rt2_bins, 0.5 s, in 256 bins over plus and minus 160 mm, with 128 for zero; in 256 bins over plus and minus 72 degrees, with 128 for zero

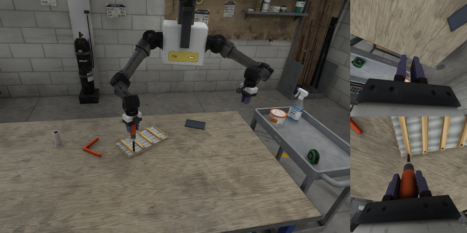R 595 -296 198, 1 1 -100, -67 74 -1, 35. L 448 370 334, 0 0 -100, -88 -47 0, 14. Base. Camera 1647 -128 969, -84 5 -54, 2 100 6

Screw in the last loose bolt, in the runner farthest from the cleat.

0 128 128 127 128 128 128 255 128 128 128 128 128 128 217 128 128 128
